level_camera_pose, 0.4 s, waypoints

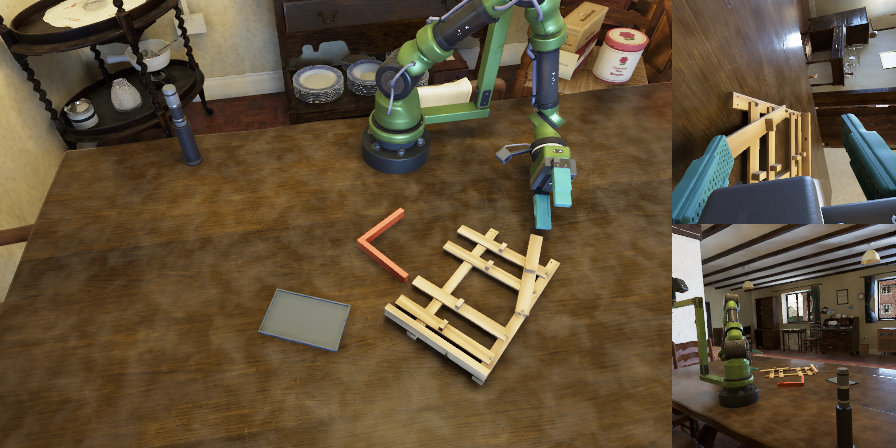R 392 662 608, -14 31 -94, -4 -95 -31, 94. Camera 1508, -3 74 67, 100 4 0
R598665402486531406496405469094

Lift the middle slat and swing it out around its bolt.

R598668402486530406496405471094
